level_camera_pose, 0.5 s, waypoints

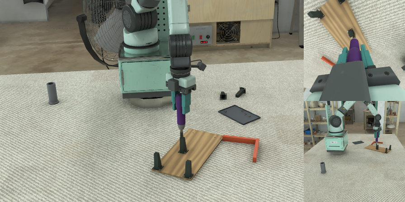R 70 667 1365, 0 100 0, -69 0 73, 35. Camera 840, -2 42 91, 100 4 0
R518667591500600500431500573035

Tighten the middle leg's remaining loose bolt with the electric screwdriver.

R517668591500600500431500573025
